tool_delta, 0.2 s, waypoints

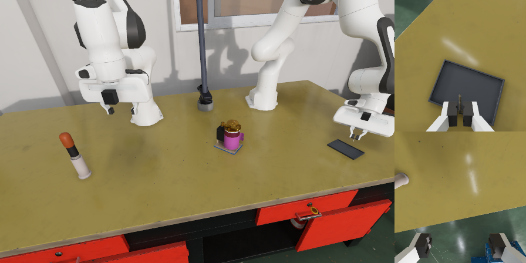R -245 273 533, 0 100 0, 100 0 -9, 64. L 645 497 657, -42 78 -46, -73 1 68, 6. Camera 563, -2 56 83, 100 4 0

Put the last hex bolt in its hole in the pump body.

R500500500 L504501503498500502497
